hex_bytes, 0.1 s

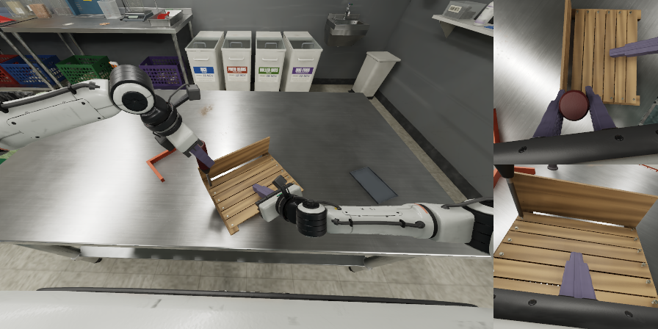R 36 515 311, -41 62 67, 85 0 52, 0. L -127 380 333, 25 94 23, 67 0 -74, 37. Base. Head 2 51. Camera 550, 0 77 63, 100 0 0

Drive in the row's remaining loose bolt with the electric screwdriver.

800800800800800800FFF800800800800800800D7A800800800800800
